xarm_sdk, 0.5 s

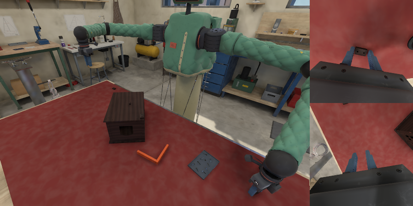R 674 -435 1083, 0 0 -100, -8 100 0, 26. L 628 756 775, 0 0 -100, -86 51 0, 41. Base. Camera 1141 603 1434, -63 -53 -56, -65 76 1
right.set_servo_cartesian([674.3, -435.3, 1083.1, 180.0, 0.2, -175.5])
right.set_gripper_position(198)
left.set_servo_cartesian([628.1, 755.7, 774.5, -179.7, -0.1, -120.5])
left.set_gripper_position(313)
base.move(0.0, 0.0, 0.0)

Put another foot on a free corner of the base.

right.set_servo_cartesian([674.5, -435.2, 1083.0, 179.9, 0.2, -175.5])
left.set_servo_cartesian([629.1, 753.6, 782.6, -179.8, -0.2, -120.8])
left.set_gripper_position(0)
